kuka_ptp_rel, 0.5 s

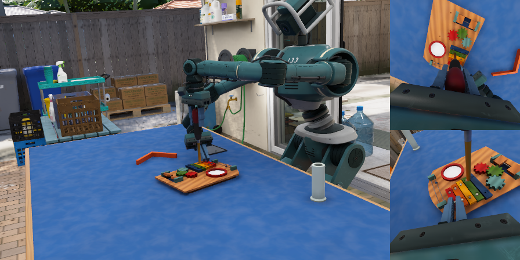R joints 62 41 -86 90 -62 37 -64, 481 -34 42, 8 82 -57, 100 -9 1, 6. L joints 96 11 -89 69 -85 94 79, 528 19 203, 0 0 -100, 34 -94 1, 34. Torso joints 338. Base. Camera 1083 1354 520, -37 -90 -23, -92 39 -7

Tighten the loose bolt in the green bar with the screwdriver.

R: GRIP(8.0)
L: PTP_REL {A1 -0.46, A2 1.15, A3 -0.22, A4 1.50, A5 -0.28, A6 -0.47, A7 0.31}
L: GRIP(0.3)
